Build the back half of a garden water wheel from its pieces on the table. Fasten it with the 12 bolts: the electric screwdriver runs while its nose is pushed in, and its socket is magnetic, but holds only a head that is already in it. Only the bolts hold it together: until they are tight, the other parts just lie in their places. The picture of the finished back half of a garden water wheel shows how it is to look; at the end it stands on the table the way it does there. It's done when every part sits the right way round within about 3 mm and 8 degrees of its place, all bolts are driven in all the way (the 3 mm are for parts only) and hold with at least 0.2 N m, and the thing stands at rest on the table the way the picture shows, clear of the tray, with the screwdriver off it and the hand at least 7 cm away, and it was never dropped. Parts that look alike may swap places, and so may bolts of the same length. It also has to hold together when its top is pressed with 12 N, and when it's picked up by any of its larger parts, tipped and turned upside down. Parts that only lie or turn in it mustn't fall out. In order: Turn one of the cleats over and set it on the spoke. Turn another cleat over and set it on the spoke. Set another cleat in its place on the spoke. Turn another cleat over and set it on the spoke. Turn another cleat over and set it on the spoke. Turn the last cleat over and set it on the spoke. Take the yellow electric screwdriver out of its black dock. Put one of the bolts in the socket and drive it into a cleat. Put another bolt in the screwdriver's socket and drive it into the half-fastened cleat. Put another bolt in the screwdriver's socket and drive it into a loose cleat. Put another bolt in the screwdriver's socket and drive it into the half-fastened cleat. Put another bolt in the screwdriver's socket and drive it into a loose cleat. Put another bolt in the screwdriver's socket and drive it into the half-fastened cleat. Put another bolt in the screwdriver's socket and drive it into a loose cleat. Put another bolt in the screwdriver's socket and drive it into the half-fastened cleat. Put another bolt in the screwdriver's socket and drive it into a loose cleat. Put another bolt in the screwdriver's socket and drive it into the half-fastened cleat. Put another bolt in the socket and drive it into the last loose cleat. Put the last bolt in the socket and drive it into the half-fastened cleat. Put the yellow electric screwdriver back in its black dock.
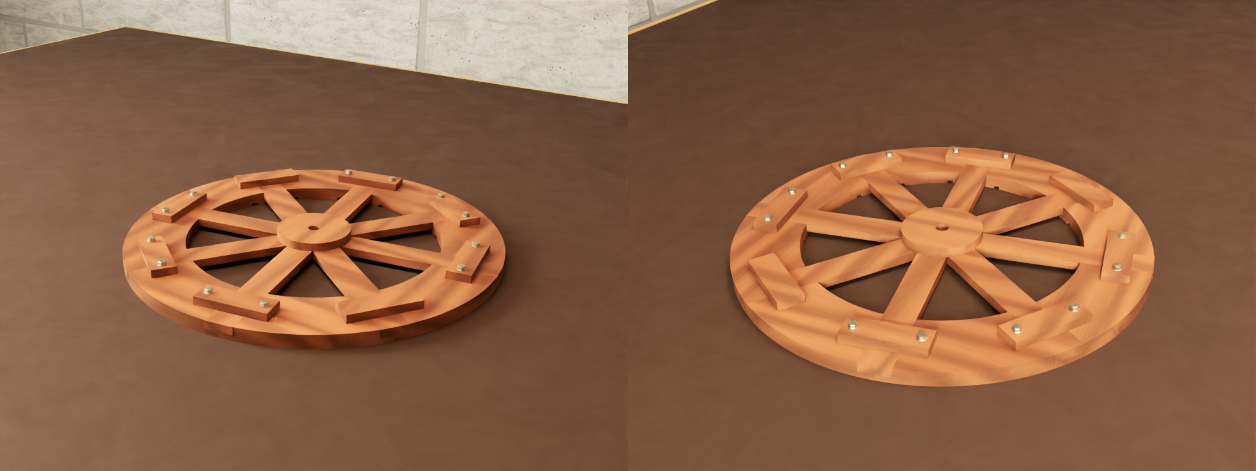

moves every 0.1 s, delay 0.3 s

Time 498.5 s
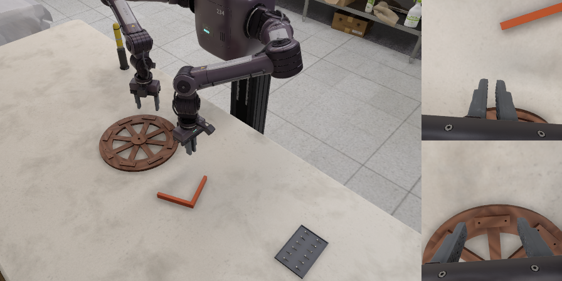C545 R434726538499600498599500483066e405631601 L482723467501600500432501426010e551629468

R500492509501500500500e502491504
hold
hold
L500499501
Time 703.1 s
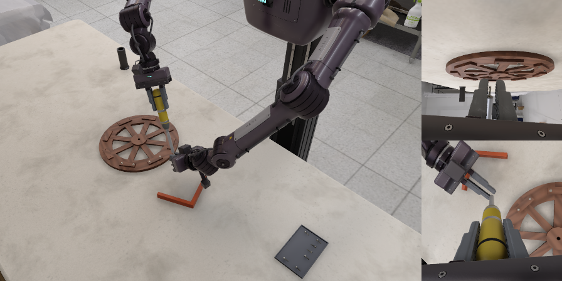C545 R458686482520590462403524507029e451603580 L466726464446556562421491439009e557627422

R501495541511514502500 L532493471507483481500e521481474
R502500549515519503500 L539494467510477474500
R504504552516521504500 L542494465511474471500
R505506550515520504500 L543495464512473471500
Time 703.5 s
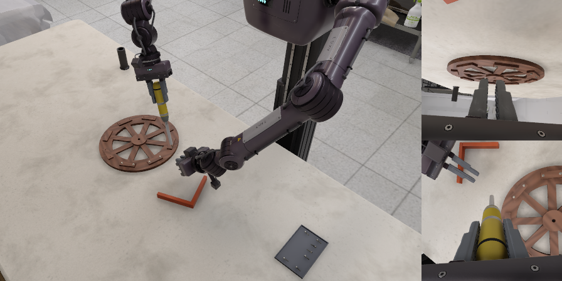C545 R457684490515593467404522519029e452600583 L474724457446560559428504430009e562623416

R504509540511516503500 L542498464511471472500
R503512528508512503500 L543501464510469472500
R502510515505506502500 L544502464509468473500
R502506504 L545502464507467474500
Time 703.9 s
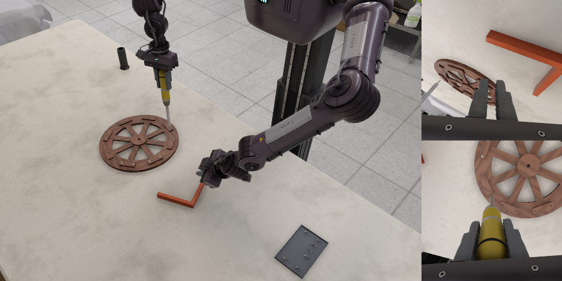C545 R458687514501599488415507552029e456594592 L494722440454575548478543412009e579613403

R502502500 L545502463506466475500
L545502463506465477500
L546503465505463479500e524492497
R501498501500501500500 L546504466503462480500
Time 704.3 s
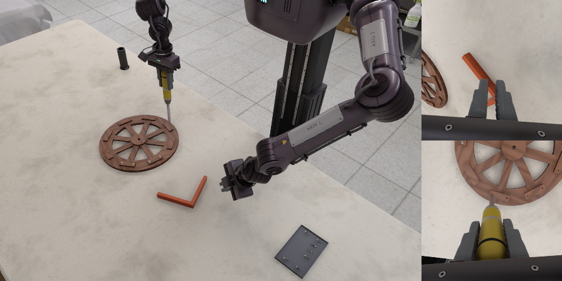C545 R458691517499600492418504557029e456595592 L513722423464586536541549423009e593609399

L544506466502462481500
L544509466501462481500
R501499500 L543510465500461483500
L544510465499461485500
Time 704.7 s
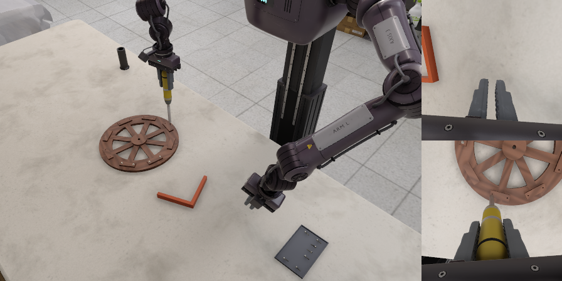C545 R458690517499600492418504558029e456595592 L533724408475594524588533465009e605606399

L544511464497461487500
L543513464495461488500
L542514465495462489500
L538513468495465491500e500505501
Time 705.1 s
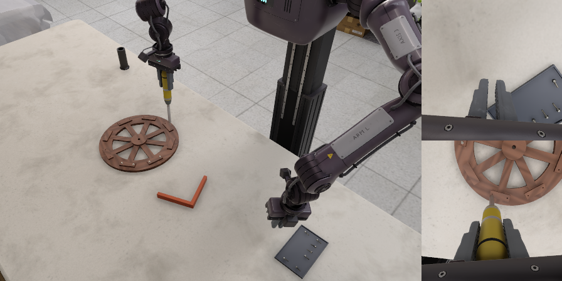C545 R458691517499600492418504558029e456595592 L552729392487599511597511522009e612607400

L529512476496474493500
L519512485498484495500
L510510494499492498500
L503506499
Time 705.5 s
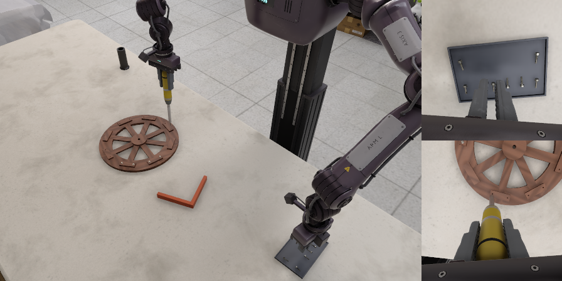C545 R459690517499600492418504558029e456595592 L568735378498600500575501566009e614609401

L501502501
hold
hold
hold
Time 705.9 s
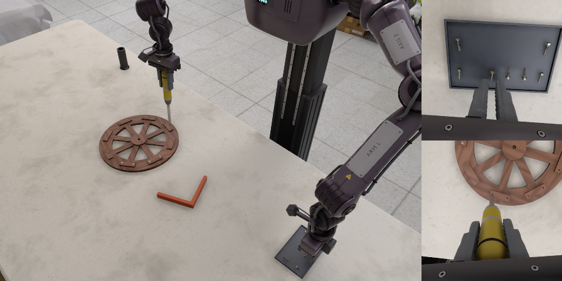C545 R459690517499600492418504558029e456595592 L570738376500600500570500571009e613611402

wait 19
R500501500 L500501500
R500505500501500500500 L500505500
R500507499502500500500 L500507500
R500508498502500500500 L500505500
R501506499502500500500 L500504500500500500500
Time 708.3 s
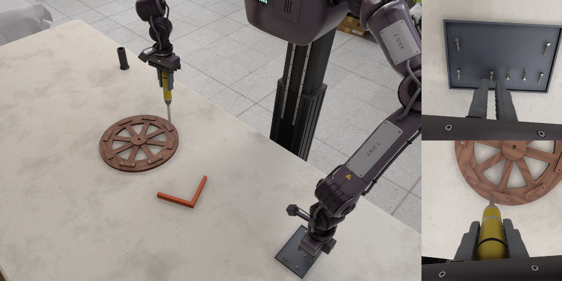C545 R458691517499600493418503558029e456596591 L570739376500600499570501571009e612612402

R502504499 L500504502
R501502499501500500500e495502491 L500503502
R501500498502500499500 L501502501
R500499497502500500500
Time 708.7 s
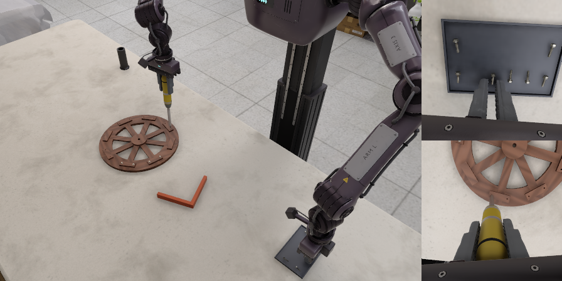C545 R458695516499600496418502558029e454599588 L570742376500600500570500571009e610614402

R500499498502500500500
R500500498
R500501498501500500500
R501502499
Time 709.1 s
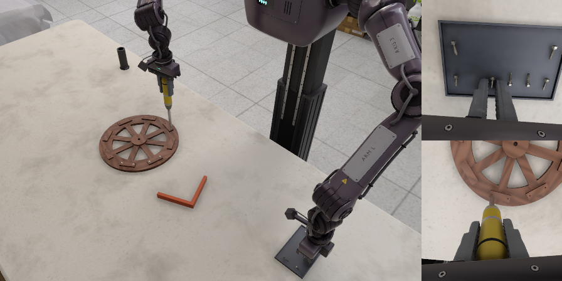C545 R458696515500600499418501558029e452600585 L570743376500600500570500571009e610615402

R501500500501500500500
hold
hold
R501499501
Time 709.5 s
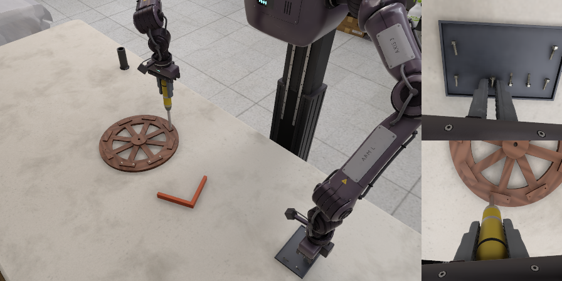C545 R458696514500600500418500558029e452601583 L570743376500600500570500571009e610615402

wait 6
R501500501 L501499501500500500491
R501503501
R501506501
R501506501
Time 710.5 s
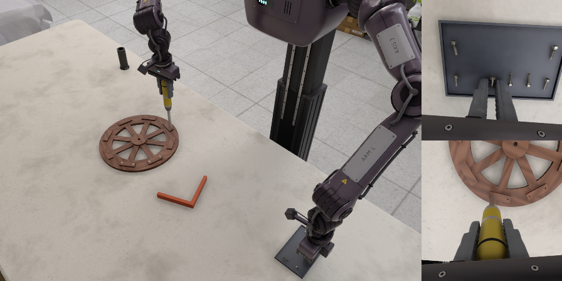C545 R458697514500600501418499558029e452602582 L570743376500600500570500571009e610615402

R501504501
R501505500
R501505501
R501505501
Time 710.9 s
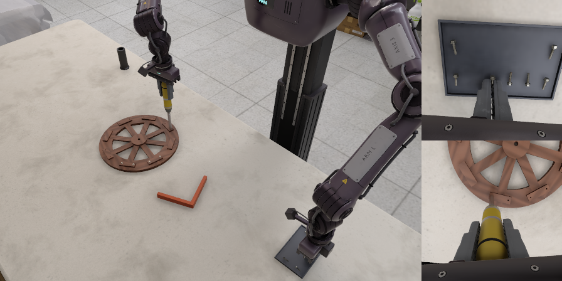C545 R458699514500600501418499558029e451602582 L570743376500600500570500571001e610615402

hold
hold
hold
R501505502
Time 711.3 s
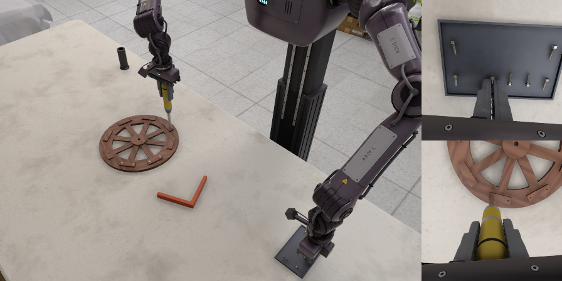C545 R458699514500600501418499558029e451603581 L570743376500600500570500571001e610615402

L500498500
R501505502 L500496500
L500492501
L500487501
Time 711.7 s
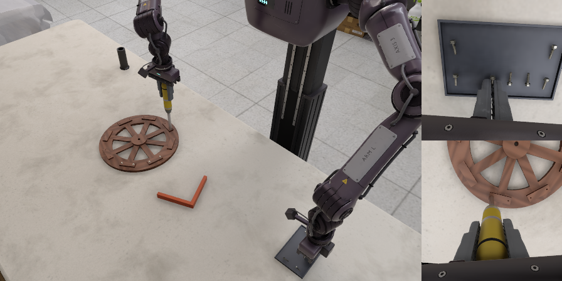C545 R458699514500600501418499558029e451603581 L570743376500600500570500571001e610615402

L501486500
R501505502 L501489500
L500493501
hold
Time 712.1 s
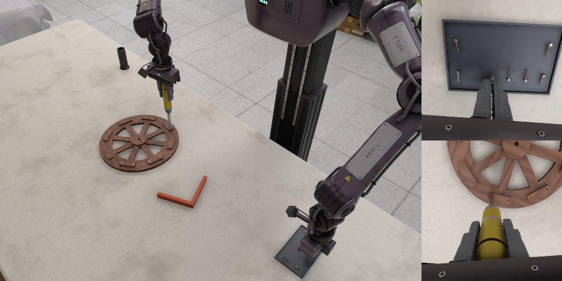C545 R458699514500600501418499558029e451603581 L570738376500600500570500571001e613612402

hold
hold
hold
hold
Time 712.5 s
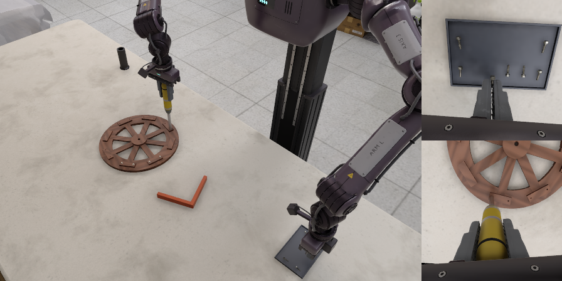C545 R458700514500600501418499558029e451603581 L570737376500600500570500571001e614611401

hold
R502504502
hold
hold
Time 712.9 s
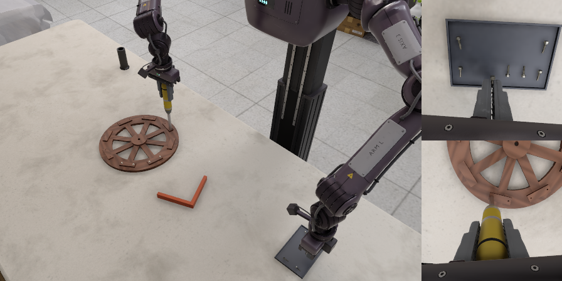C545 R458700514500600501418499558029e451603581 L570737376500600500570500571001e614611401

hold
hold
hold
R501504501
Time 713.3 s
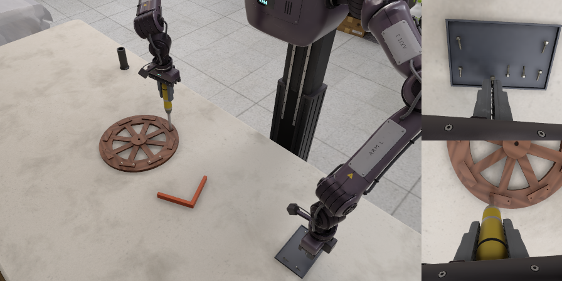C545 R458700514500600501418499558029e451603581 L570737376500600500570500571001e614611401

hold
hold
hold
R502504502
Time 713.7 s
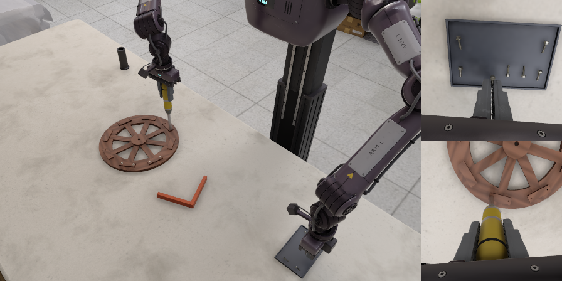C545 R458700514500600501418499558029e451603581 L570737376500600500570500571001e614611401

hold
R501504502
hold
hold
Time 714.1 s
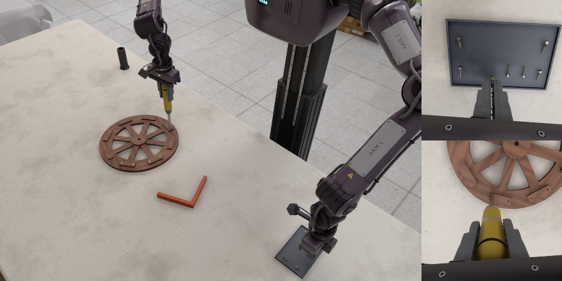C545 R458700514499600501418499558029e451603581 L570737376500600500570500571001e614611401

R501504502
R501505502
hold
hold
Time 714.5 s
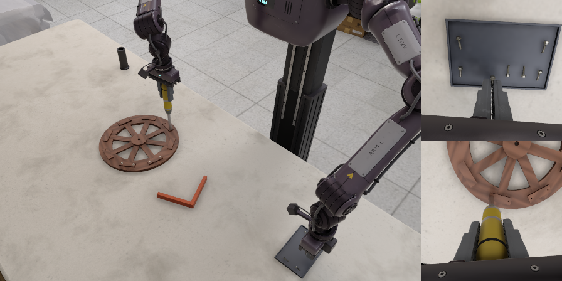C545 R458700514500600501418499558029e451603581 L570737376500600500570500571001e614611401

hold
hold
hold
hold
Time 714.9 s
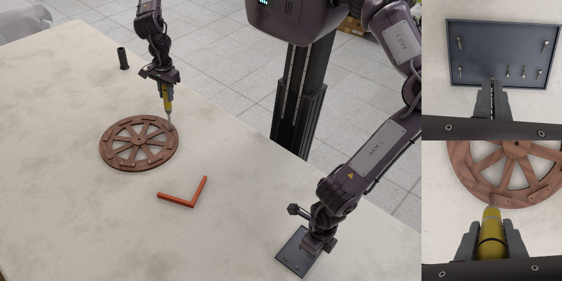C545 R458700514500600501418499558029e451603581 L570737376500600500570500571001e614611401

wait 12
L499499501
R496502506497500497500 L495497505501500501500
R489499510495500493500 L489495511502501502500e495497499
R486501513493500490500 L478492520504501504500
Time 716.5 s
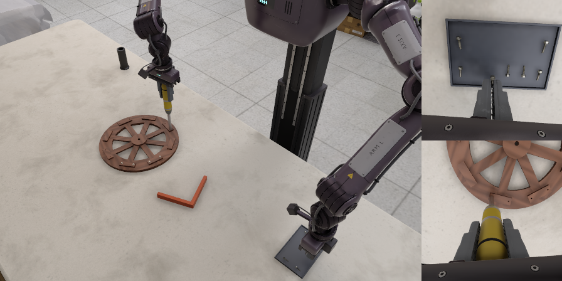C545 R458700514500600501418499558029e451603581 L570737376500600500570500571001e614611401

R485504514492500489500 L467490527506501506500
R484506514492500488500 L462489533508502506500
R484507514492500488500 L459488536508502507500
R485508514492500488500 L457487535508502508500
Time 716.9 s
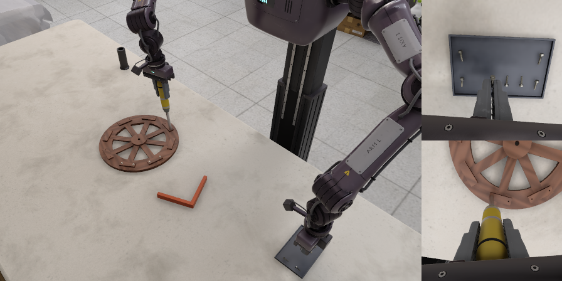C545 R453700517512599492419515557029e455597590 L563734382495600505571500570001e612610401

R486507513493500489500 L460486534509502508500
R490500509495500493500 L460489534509502508500
R496492504498500497500 L458493535508502508500e481507500
R501487496499500499500 L460493536508502508500
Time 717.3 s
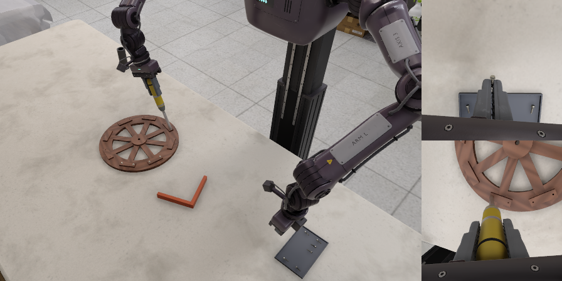C545 R445702523532592478425539553029e456597591 L545729397485597517573500568001e609612401

R505488490498500500500 L462492536508502509500
R508487483498501502500 L462494538508502509500
R510484476498501503500 L459495539508502509500
R510482471497501503500 L459497538508502508500
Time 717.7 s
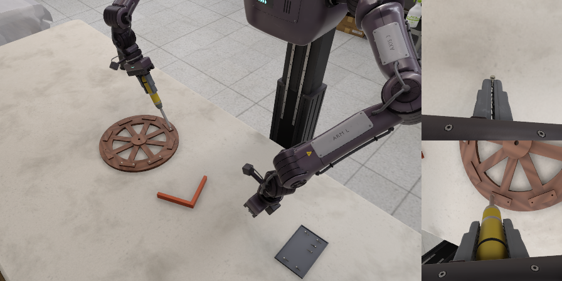C545 R443700523537589474427545551029e456596592 L526726413475592529575500566001e602615402

R511481468496501503500 L459498537508502509500e474514509
R511480465496501504500 L460498537508502509500
R511480463497501504500 L460497537507502509500
R512481462497501504500 L459500536507501509500
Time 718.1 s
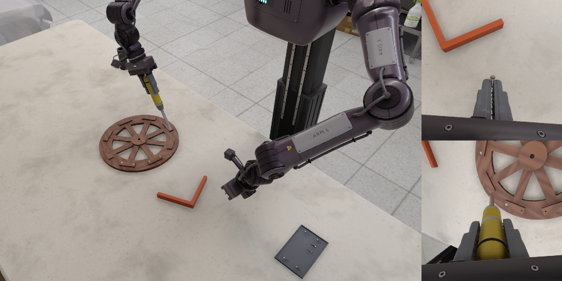C545 R447694514533590471426543551029e456596592 L510724427466585540577501564001e595620404

R512483464496501504500 L459503535508501509500
R511486468496501504500 L461504534508501509500
R511488473497501504500 L463504534507501509500
R510493478498501503500 L465503532506501508500
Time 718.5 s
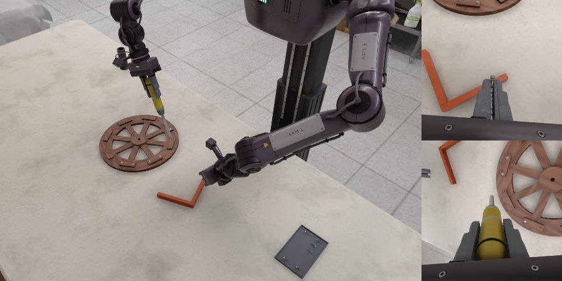C545 R452686496526590466424541550029e453598587 L489724445455573552579505562001e580629412

R509497482 L468500529506501507500
R507501488499500501500 L477499521504501505500
R505504493 L486498512502500504500
R504504496 L494498504
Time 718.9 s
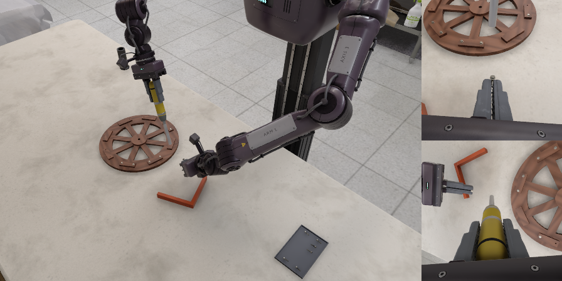C545 R455682485521590462422539550029e452600583 L474726458449562559579507561001e570635421

R503502498
R502501500 L502498499
hold
hold
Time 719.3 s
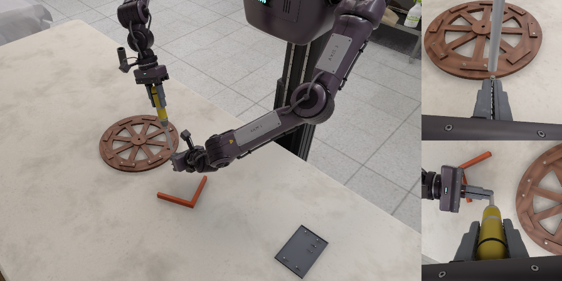C545 R457684481520590462422539549029e451602580 L466726465446556562579509561001e564637427

hold
hold
L502499500
hold
hold
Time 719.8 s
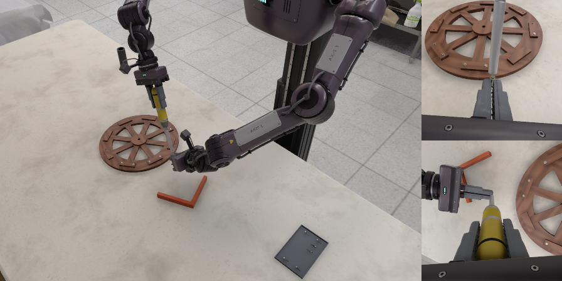C545 R457685481520590462422539549029e451602580 L466725464446556562579509561001e564637427

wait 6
R502500500
R502501499
R502501499
R503501499499498501500
R503500499497489505500
R503499500495479509500
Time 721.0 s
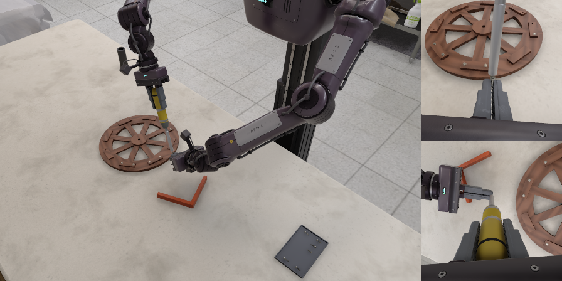C545 R457685481520590462422539549029e451603579 L466725464446556562579509561001e564637427

R502499500493469514500
R503499501491461517500
R503499500490458519500
R503499500491458518500e497496496
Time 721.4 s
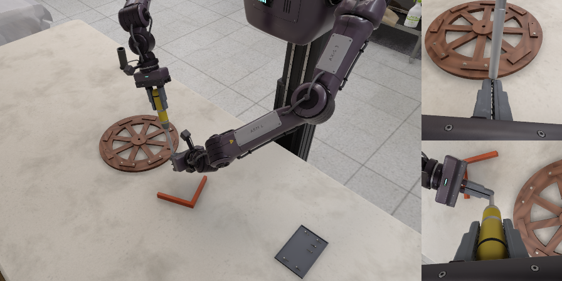C545 R458686481520590461407530521029e451603579 L466725464446557562579510561001e564637427

R502500500492464515500
R501500500495477510500
R501500500501504499500
R501500500506530487500
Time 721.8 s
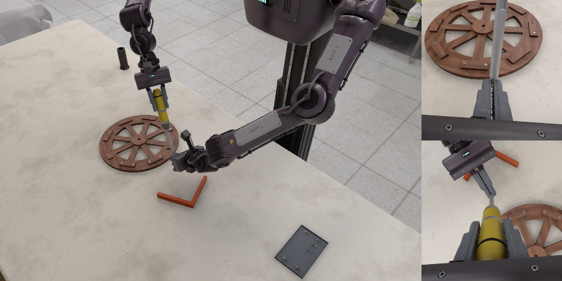C545 R458686481520590461408504460029e450601579 L466726464446557562579509561001e564637427

R501500500509542482500
R501500500510544481500
R502500499510545480500
R501500499510544481500
